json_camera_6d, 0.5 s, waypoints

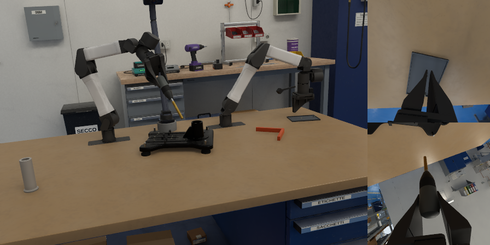R -87 -162 1426, 51 62 -60, 86 -38 34, 37. L 582 -65 1801, 7 95 29, -4 -29 96, 7. Camera 1251, -6 -96 -26
{"right": {"position": [-0.087, -0.162, 1.426], "rotation": [0.019, 0.685, 0.729, 0.861, -0.382, 0.337], "gripper": 0.037}, "left": {"position": [0.582, -0.065, 1.801], "rotation": [-0.996, 0.081, -0.022, -0.045, -0.292, 0.955], "gripper": 0.007}}

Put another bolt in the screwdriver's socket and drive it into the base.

{"right": {"position": [-0.087, -0.162, 1.426], "rotation": [0.020, 0.685, 0.728, 0.861, -0.382, 0.336], "gripper": 0.027}, "left": {"position": [0.588, -0.061, 1.797], "rotation": [-0.851, 0.219, -0.478, -0.521, -0.229, 0.822], "gripper": 0.008}}
